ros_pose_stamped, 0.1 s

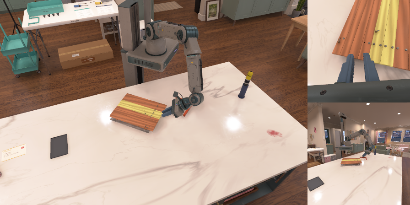R 325 -472 117, -74 -25 -62, -32 95 0, 16. Base. Camera 631 -1258 1047, -30 64 -70, 91 42 -1
pose: {position: {x: 0.3254, y: -0.4716, z: 0.1171}, orientation: {x: 0.149, y: -0.888, z: 0.070, w: 0.430}}
gripper: {position: 0.0165}
base: {forward: 0.0000, left: 0.0000, turn_left: 0.000}

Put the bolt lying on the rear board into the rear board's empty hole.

pose: {position: {x: 0.2919, y: -0.5141, z: 0.1037}, orientation: {x: 0.157, y: -0.871, z: 0.081, w: 0.459}}
base: {forward: -0.0001, left: 0.0000, turn_left: 0.000}
